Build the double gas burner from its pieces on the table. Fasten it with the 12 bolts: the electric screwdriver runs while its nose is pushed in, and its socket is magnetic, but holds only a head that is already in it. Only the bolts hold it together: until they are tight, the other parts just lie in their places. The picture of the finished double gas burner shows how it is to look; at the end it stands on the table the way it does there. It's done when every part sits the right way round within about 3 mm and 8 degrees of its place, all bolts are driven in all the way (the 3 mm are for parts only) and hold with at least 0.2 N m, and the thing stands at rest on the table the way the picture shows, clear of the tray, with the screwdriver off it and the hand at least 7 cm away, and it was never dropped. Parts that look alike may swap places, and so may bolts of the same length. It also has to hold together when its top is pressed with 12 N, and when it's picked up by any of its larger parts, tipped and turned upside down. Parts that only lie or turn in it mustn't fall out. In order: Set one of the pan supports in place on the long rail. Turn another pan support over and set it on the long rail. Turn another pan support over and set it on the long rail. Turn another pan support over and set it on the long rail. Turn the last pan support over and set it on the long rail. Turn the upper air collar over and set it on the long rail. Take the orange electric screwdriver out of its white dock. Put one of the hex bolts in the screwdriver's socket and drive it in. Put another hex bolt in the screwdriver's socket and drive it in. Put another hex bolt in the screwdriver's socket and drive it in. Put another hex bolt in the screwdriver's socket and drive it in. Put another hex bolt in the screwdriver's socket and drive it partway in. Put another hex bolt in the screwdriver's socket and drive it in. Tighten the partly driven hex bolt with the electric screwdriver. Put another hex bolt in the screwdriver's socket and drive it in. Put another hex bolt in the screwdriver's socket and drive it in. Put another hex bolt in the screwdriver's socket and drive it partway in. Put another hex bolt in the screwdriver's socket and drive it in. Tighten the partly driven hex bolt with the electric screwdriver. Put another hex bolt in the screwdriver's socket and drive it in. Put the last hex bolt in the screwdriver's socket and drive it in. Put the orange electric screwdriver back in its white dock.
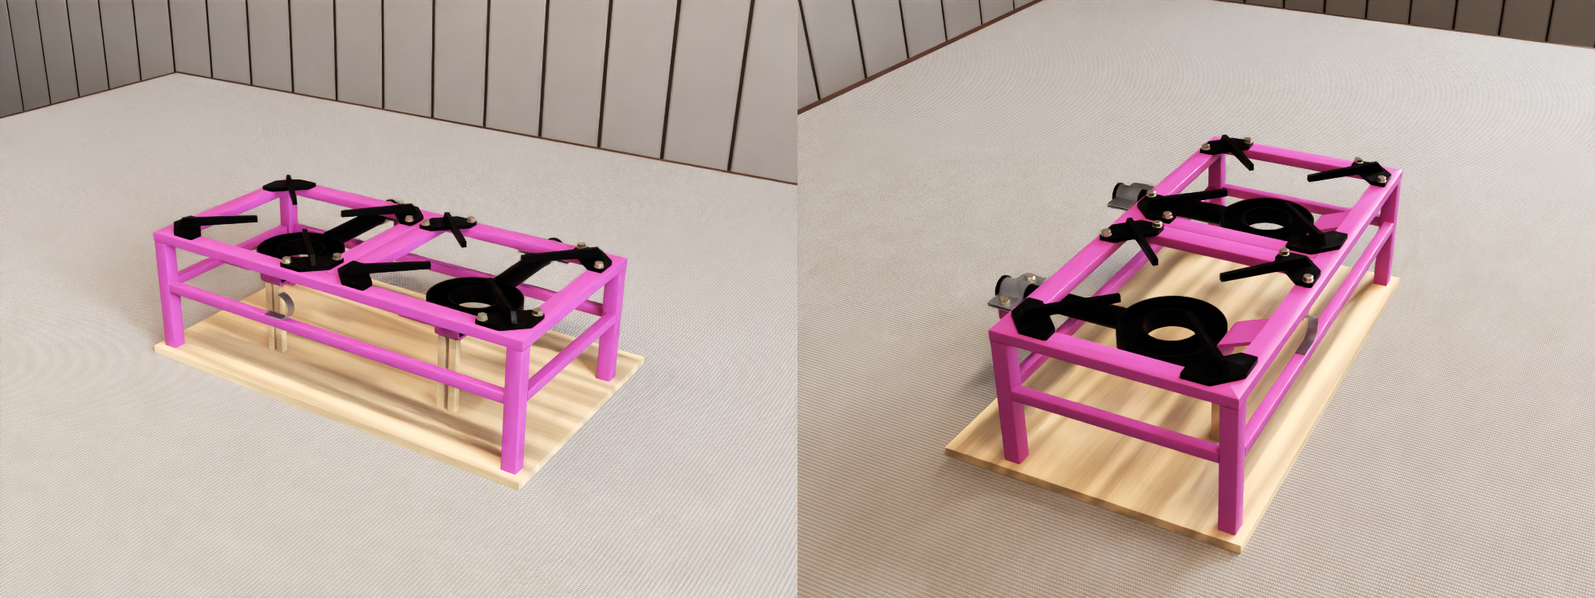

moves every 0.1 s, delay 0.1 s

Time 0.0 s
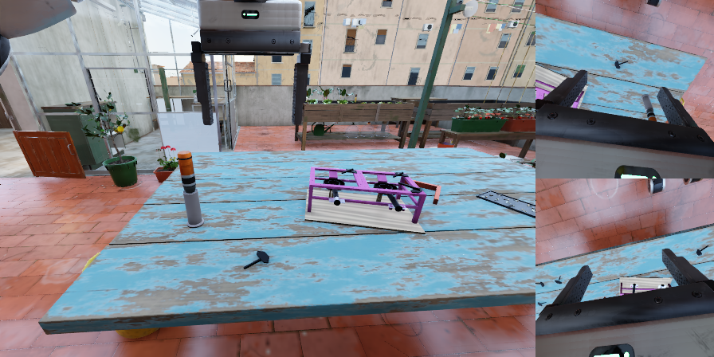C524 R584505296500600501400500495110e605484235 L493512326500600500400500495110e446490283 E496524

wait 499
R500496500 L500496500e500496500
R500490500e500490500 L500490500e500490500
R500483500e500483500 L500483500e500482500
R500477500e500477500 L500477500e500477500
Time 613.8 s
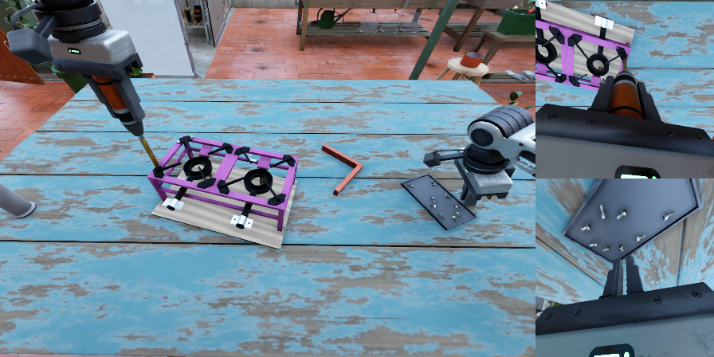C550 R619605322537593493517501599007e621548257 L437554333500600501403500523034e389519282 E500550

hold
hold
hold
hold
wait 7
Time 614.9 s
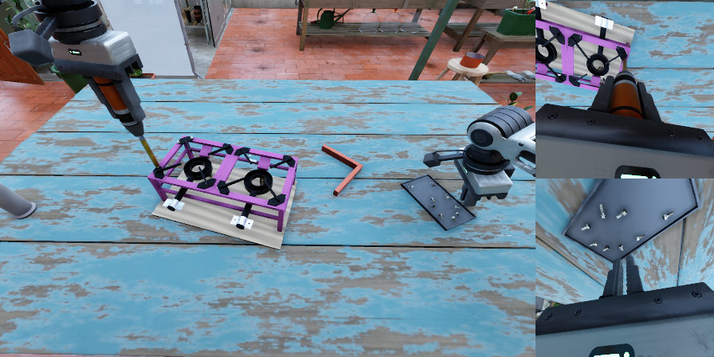C550 R621608323537593493517501599007e623550258 L438556334500600501403500523034e390522283 E500550

hold
hold
hold
hold
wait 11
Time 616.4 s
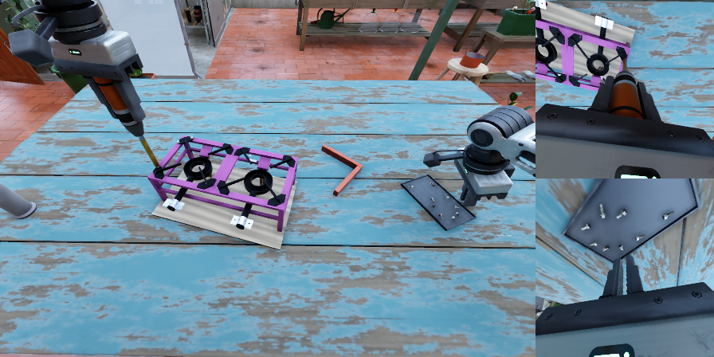C550 R621608323537593493517500599007e623550258 L438556334500600501403500523034e390522283 E500550

hold
hold
hold
hold
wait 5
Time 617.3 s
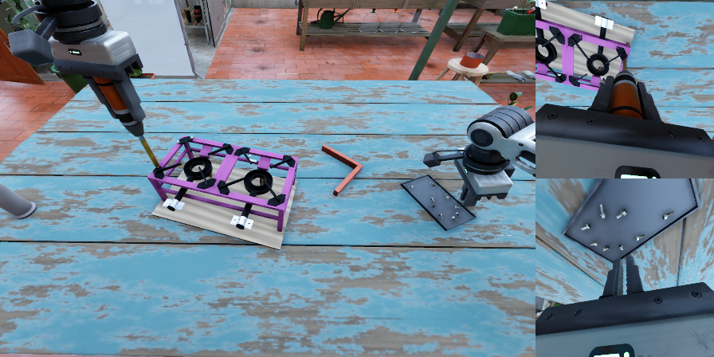C550 R621608323537593493517501599007e623550258 L438556334500600501403500523034e390522283 E500550

hold
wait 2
L500503500
L500506500
L500506500
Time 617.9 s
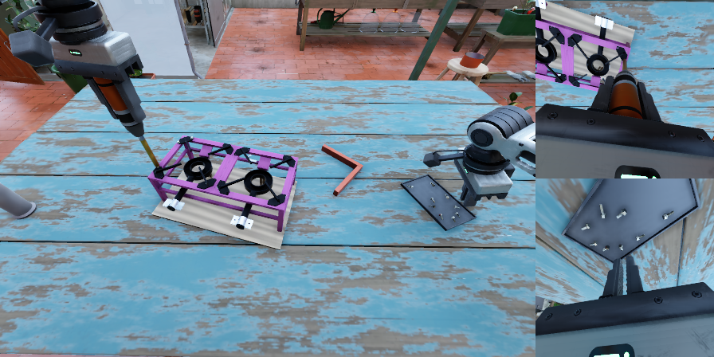C550 R621608323537593493517501599007e623550258 L438557334500600501403500523034e390522283 E500550

hold
L500504500
hold
hold
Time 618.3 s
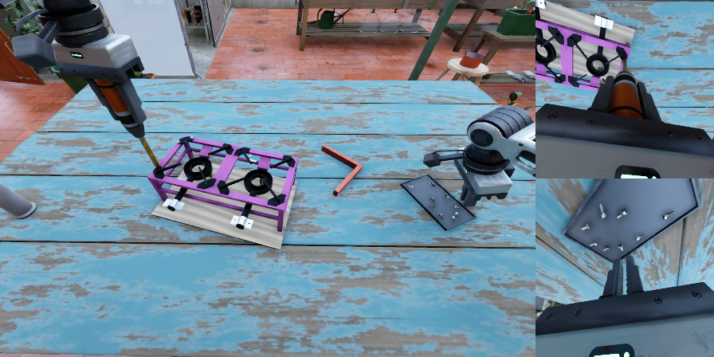C550 R621608323537593493517500599007e623550258 L438557334500600501403500523034e390522283 E500550

L500504500
hold
hold
L500504500
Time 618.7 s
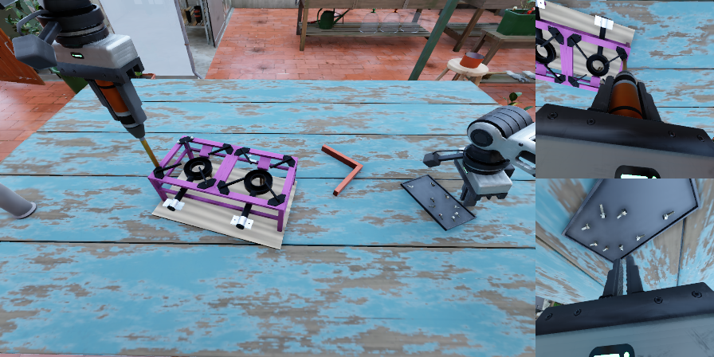C550 R621608323537593493517500599007e623550258 L438557334500600501403500523034e390522283 E500550

hold
hold
L500504500
hold
